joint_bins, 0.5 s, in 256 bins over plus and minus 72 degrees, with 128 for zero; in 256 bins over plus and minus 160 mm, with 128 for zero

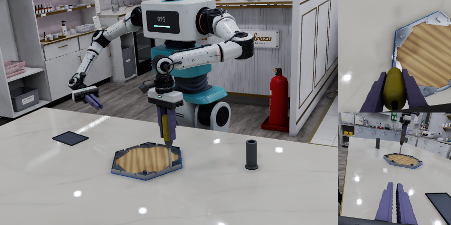R joints 18 70 -61 80 -13 66 -131, 361 -260 93, 17 96 -23, 98 -17 0, 8. L joints 74 56 -79 85 81 -86 -151, 507 358 142, 1 0 -100, -1 -100 0, 34. Torso joints 409. Base. Camera 1464 1359 721, -66 -68 -34, -70 71 -7

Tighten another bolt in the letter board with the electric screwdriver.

128 128 128 128 128 128 128 18 131 128 124 127 130 129 110 47 128 128 128 128
